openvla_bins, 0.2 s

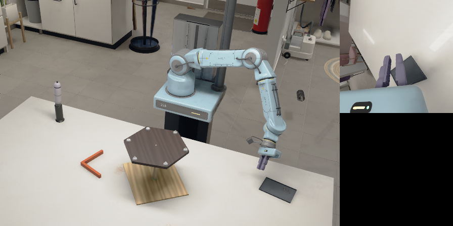R 399 238 1749, -38 90 -19, -46 -1 89, 12. Base. Camera 1266, 6 -83 -56

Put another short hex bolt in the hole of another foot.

145 137 133 142 85 122 43 128 128 128
